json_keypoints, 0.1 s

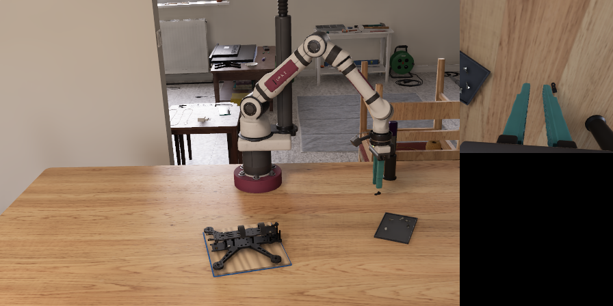R 142 391 64, 1 -1 -100, -98 -18 0, 19. Camera 1703 94 830, -92 -10 -38, -9 99 -6
{"arm": {"points": [141.8, 391.9, 184.0, 161.8, 394.3, 64.1, 123.1, 387.2, 63.9]}}

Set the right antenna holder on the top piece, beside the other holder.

{"arm": {"points": [108.6, 404.6, 171.0, 124.6, 412.5, 50.9, 91.3, 397.7, 51.1]}}
